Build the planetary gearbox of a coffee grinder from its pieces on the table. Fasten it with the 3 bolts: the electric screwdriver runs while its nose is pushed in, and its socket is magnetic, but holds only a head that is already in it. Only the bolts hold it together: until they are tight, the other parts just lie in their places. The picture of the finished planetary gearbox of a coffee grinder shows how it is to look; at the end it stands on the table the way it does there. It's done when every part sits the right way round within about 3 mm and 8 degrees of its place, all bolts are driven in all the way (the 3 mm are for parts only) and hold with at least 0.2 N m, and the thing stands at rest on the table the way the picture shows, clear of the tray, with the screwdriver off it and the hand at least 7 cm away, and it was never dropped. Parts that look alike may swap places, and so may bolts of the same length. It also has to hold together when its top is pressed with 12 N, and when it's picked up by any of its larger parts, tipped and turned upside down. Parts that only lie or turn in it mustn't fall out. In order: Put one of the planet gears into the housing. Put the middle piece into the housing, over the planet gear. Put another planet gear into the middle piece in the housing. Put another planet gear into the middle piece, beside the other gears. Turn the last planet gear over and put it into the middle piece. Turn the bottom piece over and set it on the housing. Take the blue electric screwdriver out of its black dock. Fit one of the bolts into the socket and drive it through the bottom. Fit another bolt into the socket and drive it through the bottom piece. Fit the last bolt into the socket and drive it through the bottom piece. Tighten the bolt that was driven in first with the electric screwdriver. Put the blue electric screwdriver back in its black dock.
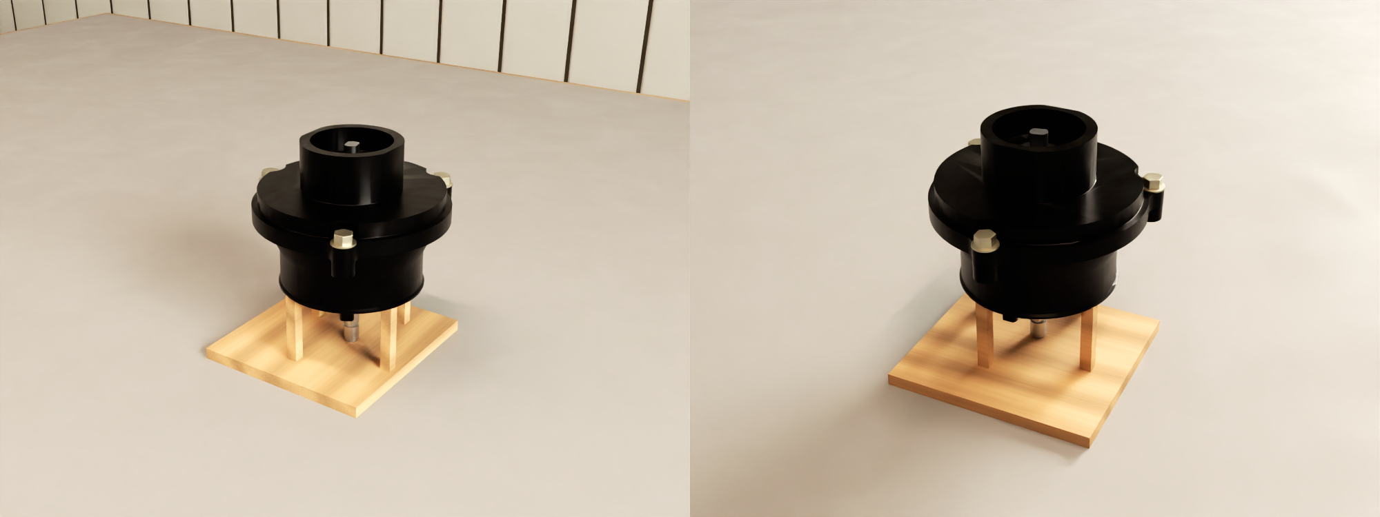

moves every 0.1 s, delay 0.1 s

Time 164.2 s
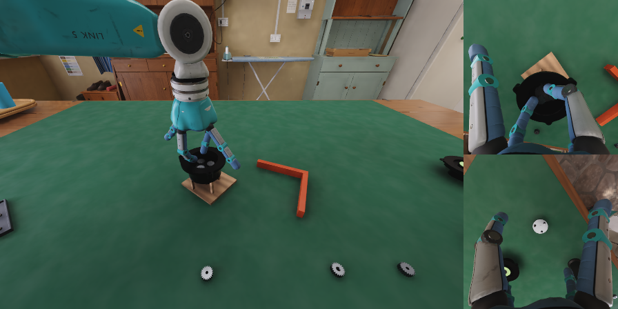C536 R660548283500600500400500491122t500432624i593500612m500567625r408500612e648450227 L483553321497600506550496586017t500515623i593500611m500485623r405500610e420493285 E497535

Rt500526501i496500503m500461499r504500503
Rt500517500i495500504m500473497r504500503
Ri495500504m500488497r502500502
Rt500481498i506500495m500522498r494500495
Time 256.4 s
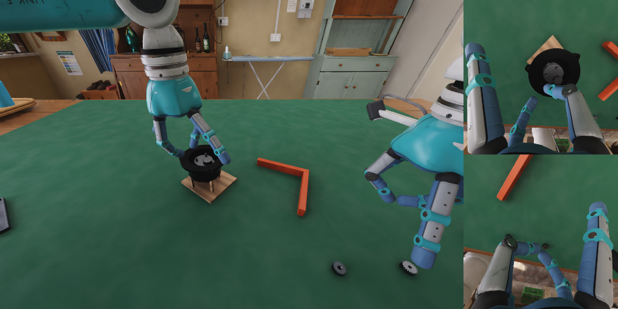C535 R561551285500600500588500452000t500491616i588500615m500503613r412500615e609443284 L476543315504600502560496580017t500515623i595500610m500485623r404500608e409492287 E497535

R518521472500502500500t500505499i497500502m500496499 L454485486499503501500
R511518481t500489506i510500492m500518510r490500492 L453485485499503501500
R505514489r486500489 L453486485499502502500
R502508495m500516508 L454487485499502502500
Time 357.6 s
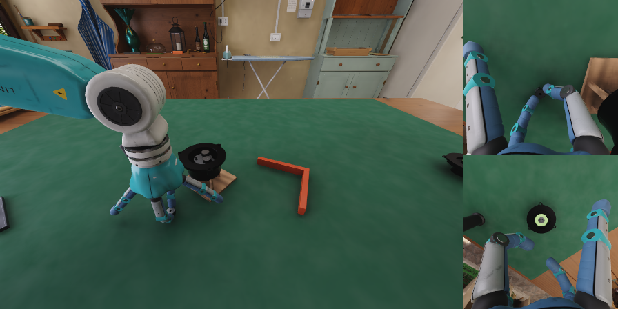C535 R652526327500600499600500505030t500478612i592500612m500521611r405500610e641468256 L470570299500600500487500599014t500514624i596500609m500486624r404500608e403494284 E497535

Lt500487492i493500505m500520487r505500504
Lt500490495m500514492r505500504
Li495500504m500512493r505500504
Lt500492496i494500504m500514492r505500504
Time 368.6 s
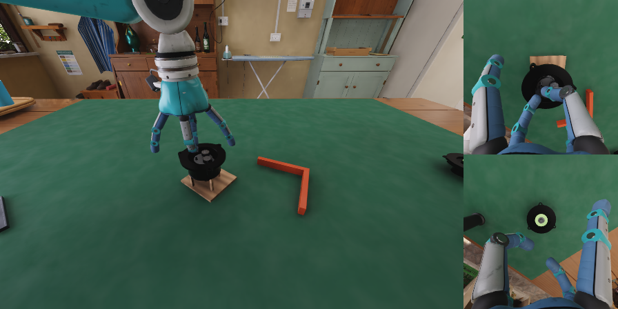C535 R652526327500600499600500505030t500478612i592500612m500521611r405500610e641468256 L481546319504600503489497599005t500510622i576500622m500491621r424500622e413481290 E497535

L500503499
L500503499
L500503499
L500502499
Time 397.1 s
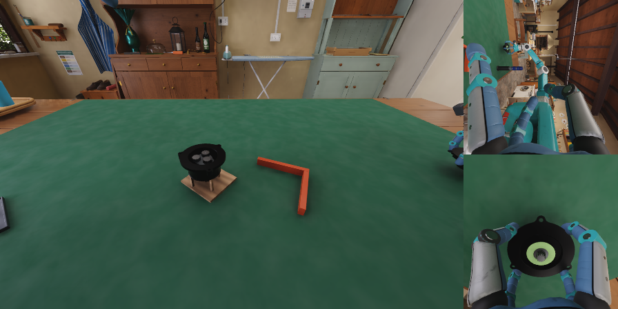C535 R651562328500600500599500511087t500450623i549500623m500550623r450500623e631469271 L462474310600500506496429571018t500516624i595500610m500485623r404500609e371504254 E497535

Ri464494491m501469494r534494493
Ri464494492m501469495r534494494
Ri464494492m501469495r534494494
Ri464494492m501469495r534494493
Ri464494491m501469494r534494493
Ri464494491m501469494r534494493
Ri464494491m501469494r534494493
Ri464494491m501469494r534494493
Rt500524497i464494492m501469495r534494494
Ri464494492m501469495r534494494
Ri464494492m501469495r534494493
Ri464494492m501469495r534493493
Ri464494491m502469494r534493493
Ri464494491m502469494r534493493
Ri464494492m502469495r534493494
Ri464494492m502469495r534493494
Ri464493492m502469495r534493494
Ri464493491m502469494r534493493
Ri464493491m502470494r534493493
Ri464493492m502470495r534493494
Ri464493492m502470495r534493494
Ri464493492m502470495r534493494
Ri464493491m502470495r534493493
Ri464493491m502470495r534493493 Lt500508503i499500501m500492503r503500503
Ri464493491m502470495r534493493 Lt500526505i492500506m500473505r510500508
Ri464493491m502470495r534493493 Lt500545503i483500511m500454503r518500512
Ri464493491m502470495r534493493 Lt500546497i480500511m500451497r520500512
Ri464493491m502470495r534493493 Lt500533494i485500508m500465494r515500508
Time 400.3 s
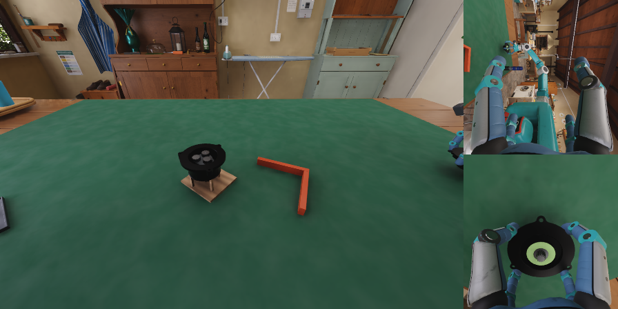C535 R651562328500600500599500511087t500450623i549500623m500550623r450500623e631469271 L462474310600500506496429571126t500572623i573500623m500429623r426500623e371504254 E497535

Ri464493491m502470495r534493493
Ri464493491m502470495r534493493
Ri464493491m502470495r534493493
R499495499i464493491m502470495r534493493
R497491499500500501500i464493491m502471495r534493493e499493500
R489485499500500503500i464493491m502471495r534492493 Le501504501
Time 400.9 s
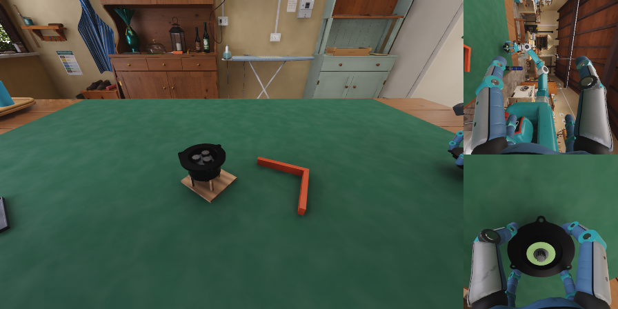C535 R651562328500600500599500511087t500450623i549500623m500550623r450500623e631468271 L462474310600500506496429571126t500573623i573500623m500427623r427500623e371504254 E497535

R480481498500500506500i464493491m502471495r534492493e502486495
R471480497499500509500i464493491m502471495r534492493 Le500503502
R465476498500500511500i464493491m502471495r534492493
R459476496500500512500i464493491m502471495r534492493
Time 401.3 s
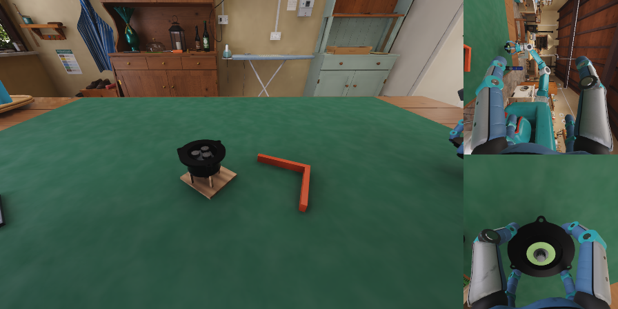C535 R640551326491600499599509511087t500450623i549500623m500550623r450500623e630459268 L459470309600500506496430571126t500573623i573500623m500427623r427500623e369502253 E497535

R456478493499501512500i464493491m502471495r534492493
R454477495499501513500i464493491m502471495r534492493
R455477494499500513500i464492491m502471495r534492493
R456476492499500513500i464492491m502471495r534492493
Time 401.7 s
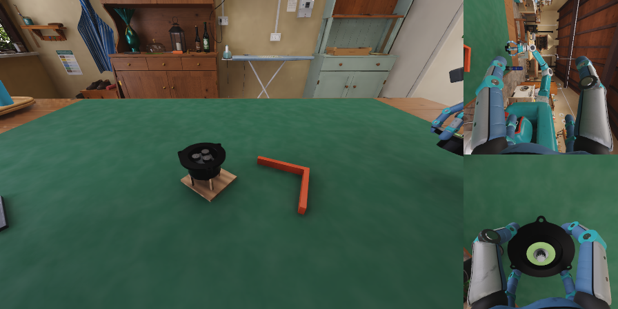C535 R623545326473596499596527510087t500450623i549500623m500550623r450500623e634456265 L462473310600500506496429571126t500573623i573500623m500427623r427500623e371505254 E497535

R457477491499501513500i464492491m502471495r534492493
R458478492499501513500i464492491m502471495r534492493
R457477494499500513500t500525496i464492491m502471495r534492493
R458477495499500513500i464492491m502471495r534492493
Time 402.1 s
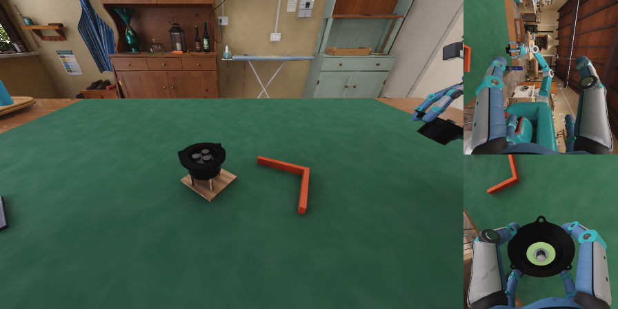C535 R603536323455589498589545509087t500450623i549500623m500550623r450500623e636453261 L462473310600500506496429571126t500573623i573500623m500427623r427500623e371505254 E497535

R458478496499501512500i464492491m502471495r534492493
R459478496499501512500t500524497i464492491m502471495r534492493e498496502
R460477496499500513500i464492491m502471495r534492493
R459478495499500513500i464492491m502471495r534492493
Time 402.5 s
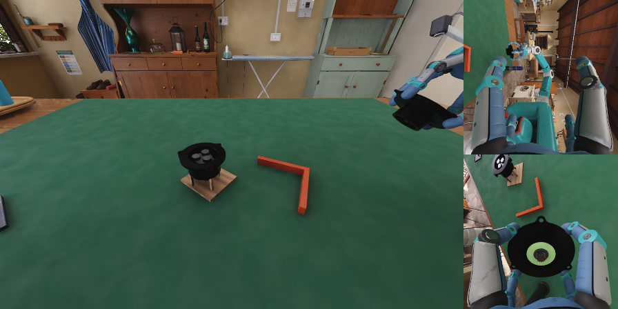C535 R584527321439579497579561507087t500450623i549500623m500550623r450500623e635452261 L462473310600500506496429571126t500573623i573500623m500427623r427500623e371505254 E497535

R457479494499500513500i464492491m502471495r534492493
R457478495499500513500i464492491m502471495r534492493
R458477497499501513500i464492491m502471495r534492493
R458478496499501513500i464492491m502471495r534492493e495500508
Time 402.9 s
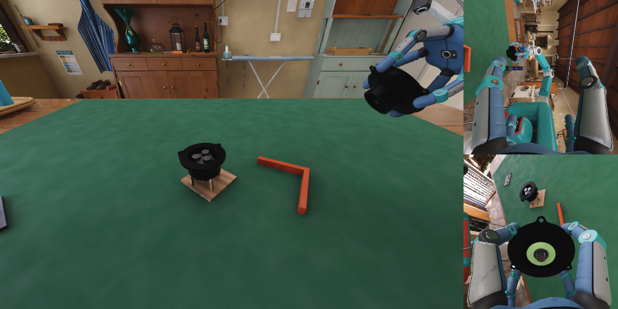C535 R565518319425566496565575506087t500450623i549500623m500550623r450500623e634452263 L462473310600500506496429571126t500573623i573500623m500427623r427500623e371505254 E497535

R458479493499500513500i464492491m502472495r534492493
R458479493500500512500i464492491m502472495r534492493
R458479495499500512500t500524496i464492491m502472495r534492493 Lt500497500i497500500m500503500r503500500
R458479495499500513500i464492491m502471495r534492493 L500499499t500497501i495500501m500505501r505500501
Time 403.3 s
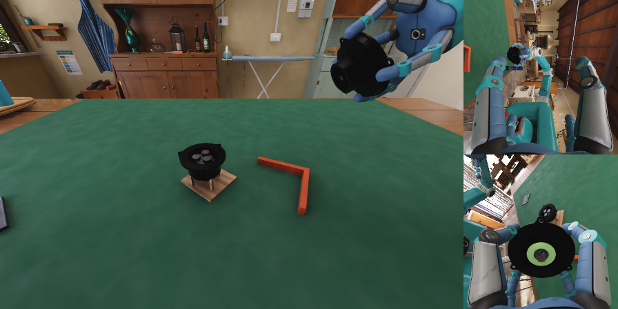C535 R546509318414550496550586505087t500450623i548500623m500550623r450500623e632454267 L462473310600500506496429571126t500573623i573500623m500427623r427500623e371505254 E497535

R457480493499500513500i464492491m502471495r534492493e491509514 L500501499t500492503i488500504m500512504r512500504
R458480493499501513500i464492491m502471495r534492493 L501504498t500487503i482500504m500518504r519500504
R458479493499501513500i464492491m502472495r534492493 L502506498t500487503i481500504m500519504r519500504
R459480493499500513500i464492491m502472495r534492493 L502507499t500491502i485500502m500515502r515500502
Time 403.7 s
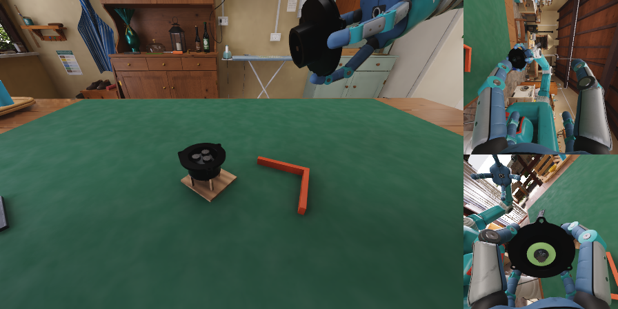C535 R526500316405532495532595503086t500450623i548500623m500550623r450500623e628458273 L462475310600500506496429571114t500565626i562500626m500438626r438500626e372506253 E497535

R458479494499500513500i464492491m502472495r534492493 L502507499t500494500i491500500m500509500r509500500
R457478495499500512500i464492491m502471495r534492493 L503510499500501499500t500496499i494500499m500506499r506500499
R457477495499500512500t500528491i468492488m502473492r526492492e478521520 L505512499t500495498i495500498m500505498r505500498
R464480496499501511500i468492488m502473493r526492492 L508513500t500493498i494500497m500507497r506500497
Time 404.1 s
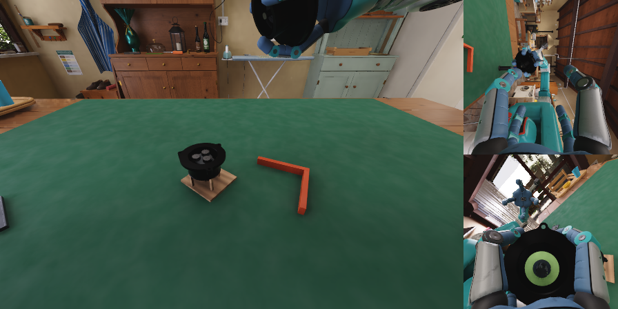C535 R507492313401514495514599501067t500459622i537500622m500539621r464500621e621467281 L463479310600500505496429571087t500554627i547500628m500453627r453500628e373508253 E497535

R473485496500501508500t500523494i468492488m502474493r525492492 L513511501t500489497i489500496m500511496r511500496
R484491497500500505500i469492488m502474493r525492492 L518506500t500483496i481500493m500519493r519500493
R492495498i469492488m502474494r525492493 L521501500t500480495i480500493m500520493r520500493
R497497499500500501500i469492488m502475494r525492493 L517499500t500496500i503500500m500497500r497500500
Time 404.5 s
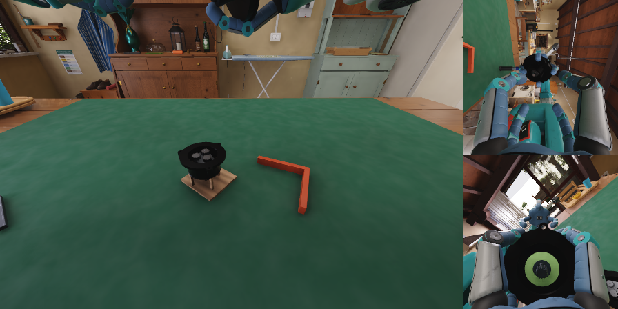C535 R492484311400501495501600500066t500459622i536500622m500538620r464500621e612473286 L466483310600499505496429571063t500542623i535500623m500465623r465500623e373510253 E497535

Ri469492488m502475494r524491493 L511498499
Ri469492488m502475494r524491493 L506498499
Ri469492488m502475494r524491493 L502498499
Ri469492488m503475494r524491493
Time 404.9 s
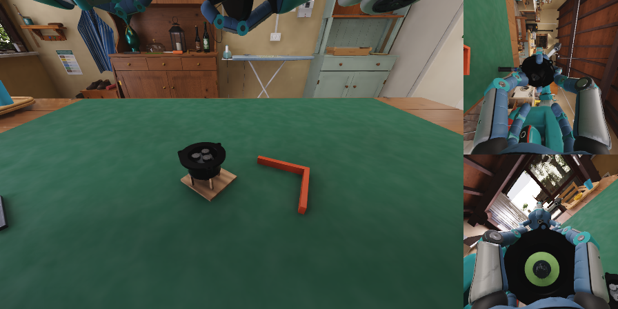C535 R491484311400500495500600500066t500459622i536500622m500538620r464500621e611474286 L472483310600499505496429571059t500537623i536500623m500465623r464500623e375510256 E497535

Ri469491488m503475494r524491493
Ri469491488m503475494r524491493
Ri469491488m503476495r524491493
Ri469491488m503476495r524491493
Ri469491488m503476495r524491494
Ri469491488m503476495r524491494
Ri469491488m503476495r524491494
Ri470491488m503476495r524490493
Ri470491488m503476495r524490493
Ri469491488m503476495r524490494
Ri469491488m503476495r524490494
Ri469491488m503477495r524490494
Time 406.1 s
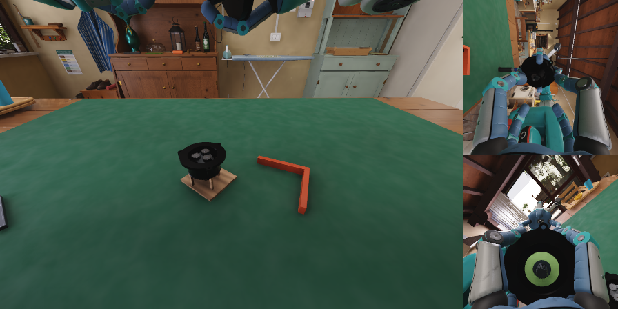C535 R492484311400500495500600500066t500459622i536500622m500539620r464500621e611474286 L472483310600499505496429571061t500538623i537500623m500463623r463500623e375510256 E497535

Ri470491488m503477496r524490494
Ri469491488m503477496r524490494
Ri469490488m503477496r523490494
Ri469490488m503477496r523490494
Ri470490488m504477496r523490494
Ri469490488m504477496r523490494
Ri469490488m504477496r523490494
Ri469490488m504477496r523490494
Ri469490488m504477496r523490494
Ri469490488m504477496r523490494
Ri469490488m504477496r523490494
Ri469490488m504477496r523490494
Ri469490488m504477496r523490494
Ri469490487m504477495r523490494
Ri469490487m504477495r523490494
Ri469490488m504477496r523490495
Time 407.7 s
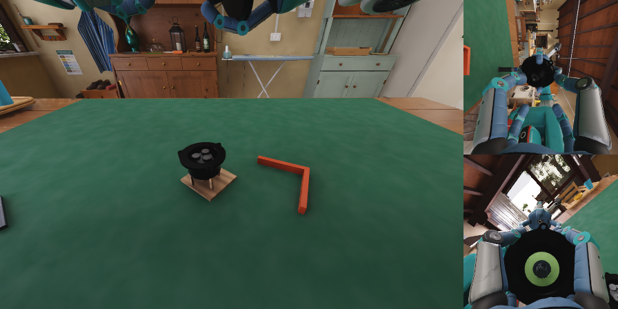C535 R492484311400500495500600500066t500459622i536500622m500539621r464500621e611474286 L472483310600499505496429571061t500538623i537500623m500463623r463500623e375510256 E497535

Ri469490488m504477496r523490495
Ri469490488m504477496r523490495
Ri469490487m504477496r523490494
Ri469490487m504477496r523490494
Ri469490487m504477495r523490494
Ri469490488m504477496r523490495
Ri469490488m504477496r522490495
Ri469490488m505477496r522490495
Ri469490487m505477495r522490494
Ri469490488m505477496r522490495
Ri469490488m505477496r522490495
Ri469490487m505477496r522490494
Ri469490487m505477496r522490494
Ri469490488m505477496r522490495
Ri469490488m505477496r522490495
Ri469490487m505477496r522490495
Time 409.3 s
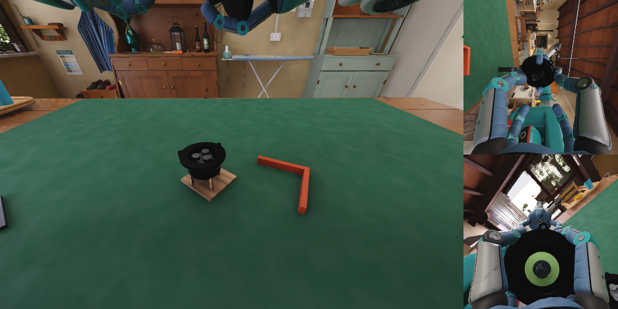C535 R492484311400500495500600500066t500459622i536500622m500539621r464500621e611474286 L472483310600499505496429571061t500538623i537500623m500463623r463500623e375510256 E497535

Ri469490487m505477496r522490495
Ri469490487m505477496r522490495
Ri469490487m505477496r522490495
Rt500524493i469490487m505477496r522490495
Ri469490487m505477496r522490495
Ri469490487m505477496r522490495
Ri469490487m505477496r522490495
Ri469490487m505477496r522490495
Ri469490487m505477496r522490495
Ri469490487m505477496r521490495
Ri469490487m506477496r521490495
Ri469491487m506477496r521490495
Ri469491487m506477496r521490495
Ri469491487m506477496r521490495
Ri469491487m506477496r521490495
Ri469491487m506477496r521490495
Ri469491487m506477496r521490495
Ri469491487m506477496r521490495
Ri469491487m506477496r521490495
Ri469491487m506477496r521490495
Ri469491487m506477496r521490495
Ri469491487m506477496r521490495
Ri469491487m506477496r521490495
Ri469491487m506478496r521490495
Ri469491487m506478496r521490495
Ri469491487m506478496r521490495
Ri469491487m506477496r521490495
Ri469491487m506477496r521490495
